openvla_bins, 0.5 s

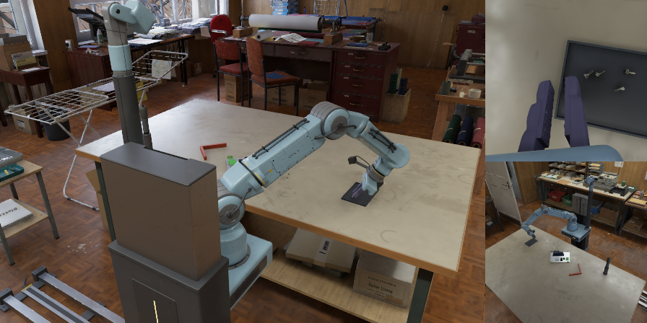R 419 113 1426, -52 69 51, 27 -43 86, 13. Base. Camera 1543, -2 -90 -44

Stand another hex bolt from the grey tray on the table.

129 129 128 137 182 172 57 128 128 128
